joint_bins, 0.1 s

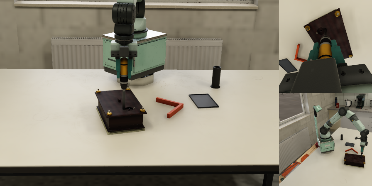R joints 40 40 -14 95 12 47 -13, 339 -426 221, 1 -1 -100, -71 -70 0, 30. Camera 1315 -1418 710, -62 69 -38, 74 68 2

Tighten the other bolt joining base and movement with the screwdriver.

128 126 127 127 127 131 128 0
